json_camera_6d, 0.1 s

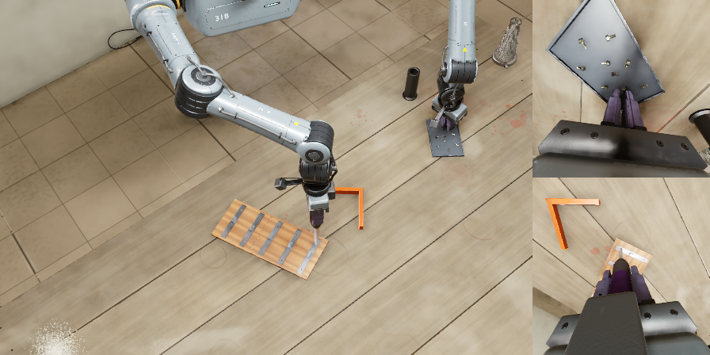R 130 93 1630, 7 57 82, 11 81 -58, 34. L 572 -167 1969, 22 44 87, -67 -58 46, 10. Base. Camera 1563, -7 -58 -81
{"right": {"position": [0.130, 0.093, 1.630], "rotation": [0.991, -0.132, 0.011, 0.114, 0.809, -0.577], "gripper": 0.034}, "left": {"position": [0.572, -0.167, 1.969], "rotation": [-0.705, 0.688, -0.171, -0.674, -0.576, 0.463], "gripper": 0.010}, "base": [0.000, 0.000, 0.000]}

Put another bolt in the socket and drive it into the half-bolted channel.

{"right": {"position": [0.131, 0.092, 1.632], "rotation": [0.991, -0.132, 0.011, 0.114, 0.809, -0.577], "gripper": 0.000}, "left": {"position": [0.572, -0.166, 1.969], "rotation": [-0.704, 0.690, -0.169, -0.674, -0.575, 0.463], "gripper": 0.000}, "base": [0.000, 0.000, 0.000]}
